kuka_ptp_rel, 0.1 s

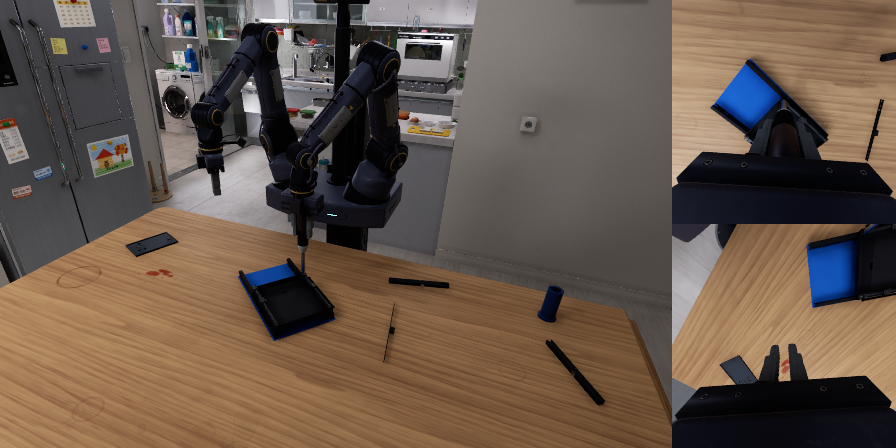R joints -51 25 -60 111 2 53 38, 400 -234 259, 0 0 -100, 71 71 0, 13. L joints -28 37 -6 107 -21 45 38, 415 63 187, 0 0 -100, 1 100 0, 32. Torso joints 552. Base. Camera 1301 503 723, -83 -32 -46, -37 93 3

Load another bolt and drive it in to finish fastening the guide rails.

L: GRIP(0.1)
